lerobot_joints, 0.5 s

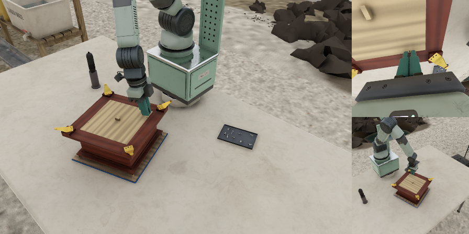R joints 4 34 28 126 -14 26 -78, 340 129 931, -9 13 -99, -93 -37 4, 6. Camera 862 762 1583, -56 -52 -64, -68 73 0
{"j1.pos": 3.5, "j2.pos": 34.3, "j3.pos": 28.0, "j4.pos": 125.6, "j5.pos": -14.2, "j6.pos": 26.4, "j7.pos": -78.0, "grip.pos": 6}

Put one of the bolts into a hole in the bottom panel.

{"j1.pos": 5.0, "j2.pos": 34.1, "j3.pos": 27.4, "j4.pos": 127.1, "j5.pos": -14.2, "j6.pos": 22.8, "j7.pos": -77.9, "grip.pos": 0}
